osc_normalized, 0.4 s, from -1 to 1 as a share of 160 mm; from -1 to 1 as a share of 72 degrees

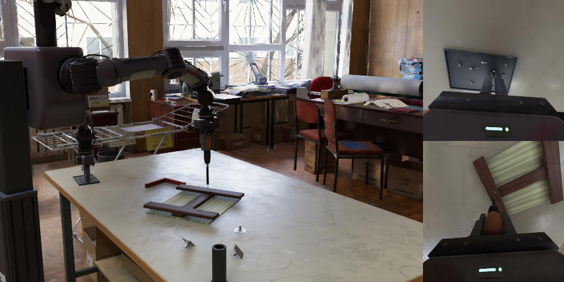R 635 -192 216, 1 -1 -100, -100 0 -1, 35. L 373 357 15, 0 0 -100, -26 -97 0, 7. Base. Camera -688 -1566 651, 68 70 -21, 71 -70 0

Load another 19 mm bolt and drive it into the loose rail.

[0.018, -0.002, -0.001, 0.000, 0.000, 0.000, 1.00, 0.000, 0.000, 0.000, 0.000, 0.000, 0.000, 0.84, 0.000, 0.000, 0.000]
